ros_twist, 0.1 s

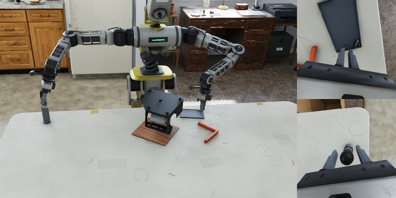R 295 -681 156, 4 -34 -94, -99 -13 1, 58. L 332 247 46, -1 0 -100, -77 63 0, 12. Base. Camera 1886 -377 1037, -85 16 -49, 17 99 3

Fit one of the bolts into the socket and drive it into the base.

right_twist: {linear: {x: -0.002, y: -0.005, z: -0.023}, angular: {x: 0.00, y: 0.00, z: 0.00}}
right_gripper: {position: 0.058}
left_twist: {linear: {x: 0.000, y: -0.001, z: 0.000}, angular: {x: 0.04, y: -0.02, z: -0.06}}
left_gripper: {position: 0.012}
cmd_vel: {linear: {x: 0.000, y: 0.000}, angular: {z: 0.00}}
